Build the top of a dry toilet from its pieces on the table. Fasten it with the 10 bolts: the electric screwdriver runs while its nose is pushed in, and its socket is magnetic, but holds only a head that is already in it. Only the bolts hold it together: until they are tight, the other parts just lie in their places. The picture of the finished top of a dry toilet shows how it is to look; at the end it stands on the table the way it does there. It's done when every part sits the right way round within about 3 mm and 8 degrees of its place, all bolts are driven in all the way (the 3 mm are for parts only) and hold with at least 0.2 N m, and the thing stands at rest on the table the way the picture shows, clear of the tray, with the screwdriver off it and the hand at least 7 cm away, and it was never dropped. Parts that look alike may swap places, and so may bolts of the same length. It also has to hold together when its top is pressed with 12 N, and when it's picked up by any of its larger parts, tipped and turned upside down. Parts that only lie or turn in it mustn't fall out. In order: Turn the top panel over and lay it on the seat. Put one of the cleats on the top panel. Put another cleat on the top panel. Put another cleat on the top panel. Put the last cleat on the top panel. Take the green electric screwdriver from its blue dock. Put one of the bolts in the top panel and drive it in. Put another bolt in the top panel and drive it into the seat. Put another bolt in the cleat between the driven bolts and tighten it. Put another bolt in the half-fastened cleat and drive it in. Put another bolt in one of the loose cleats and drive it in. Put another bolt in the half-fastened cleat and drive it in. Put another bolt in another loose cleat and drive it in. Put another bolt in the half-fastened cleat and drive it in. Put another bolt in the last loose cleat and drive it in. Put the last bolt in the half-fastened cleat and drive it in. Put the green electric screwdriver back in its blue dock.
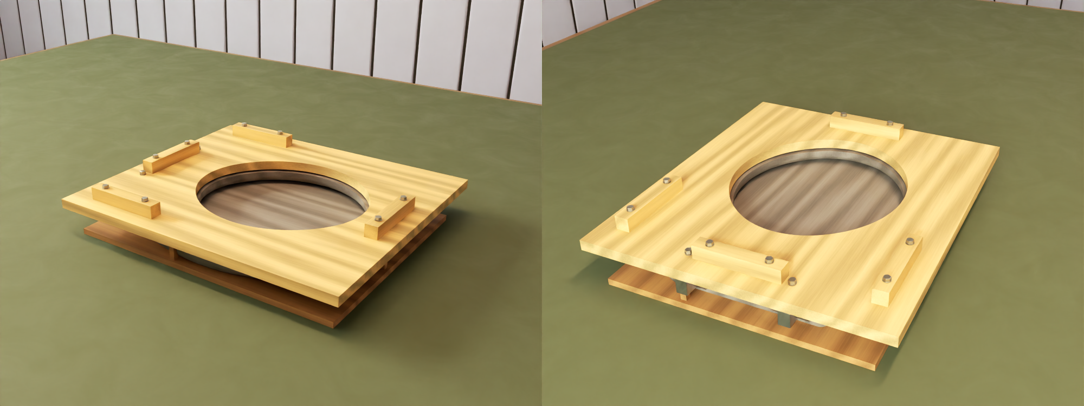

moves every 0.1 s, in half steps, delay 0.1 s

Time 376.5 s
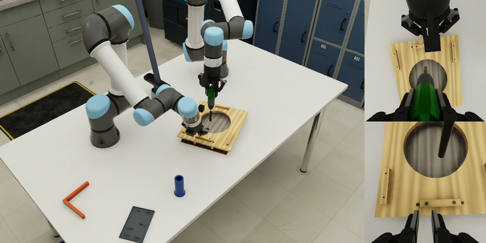C541 R510776551514590542589508455021 L527735571499600499415500552030

R463496437492522527500 L470500470
R461498433491524529500 L459500458
R462496436491524529500 L449502452
R463494437491524529500 L450506453
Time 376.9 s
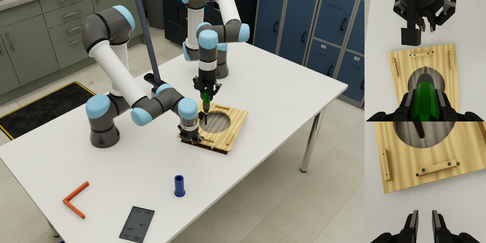C541 R501775536501594535574523437021 L519735562499600499415500552030

R464494440489522528500 L466514470
R463496439491522529500 L488520489
R462496441491524529500 L498514499
R463496442491524529500 L500504500
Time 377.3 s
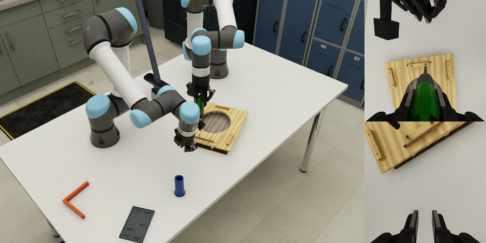C541 R494774524489595530559531425021 L514738558499600499415500552030

R462496443491524529500
R461496442491524529500
R460498440488524530500
R461502438490522531500
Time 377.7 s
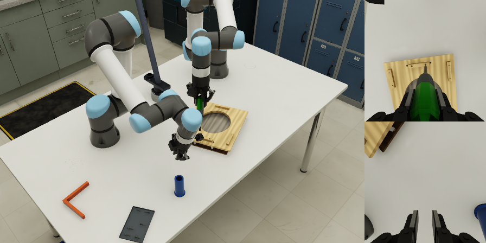C541 R486773512475593527537535414021 L514738558499600499415500552030

R461506438491522529500
R463508439491524529500
R465508443491524529500
R465510443491522529500
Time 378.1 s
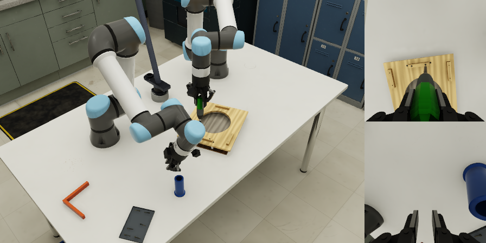C541 R477774497459587527511534407021 L514738558499600499415500552030

R464508440491522529500
R463506439491524529500
R462508441491524529500
R463510442491524529500
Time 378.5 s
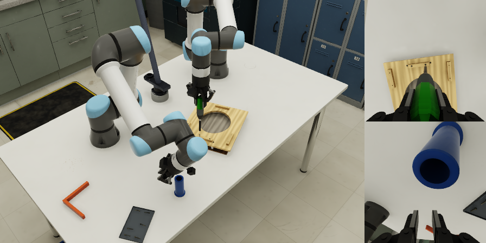C541 R470775486448580529490528405021 L514738558499600499415500552030

R462510443491524529500
R461510445491524529500
R462508443492522527500
R463508442492522527500
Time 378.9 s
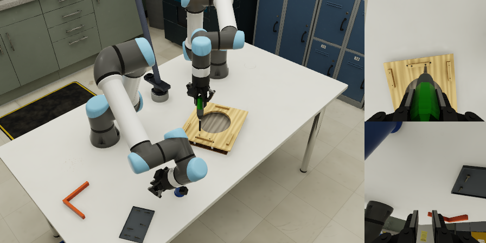C541 R462777473438570535468517407021 L514738558499600499415500552030

R466508441491524529500
R468512446492522527500
R471522462493516521500
R473532474494512515500
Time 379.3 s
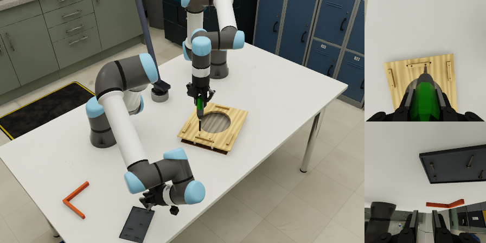C541 R454780461431559542449502414021 L514738558499600499415500552030

R482534491
R491528500
R496516503
hold
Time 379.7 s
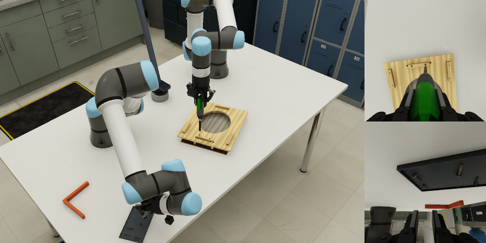C541 R451786459430557543447500415021 L514738558499600499415500552030

hold
hold
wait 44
R500500500500500500491
R497508501 L500504500
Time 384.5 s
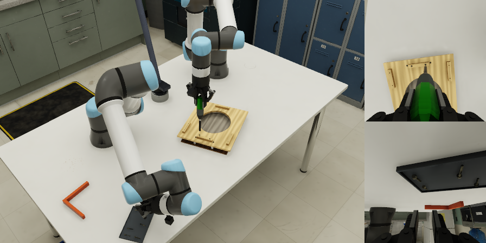C541 R451786459430558543447500415021 L514738558499600499415500552030

R494520503 L498514499
R489532508 L498522499
R487540511 L499524497
R490538510 L501520498
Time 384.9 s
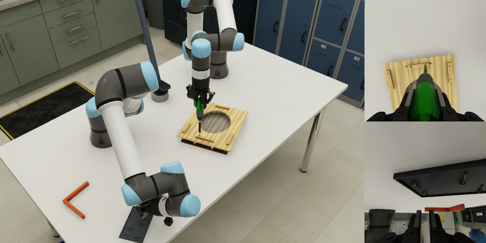C541 R450790460430557543447500415011 L514741558499600499415500552030

R496526507500500500500 L500514500
R500514500 L500510500
R498506495 L498510499
R499502490 L500510500
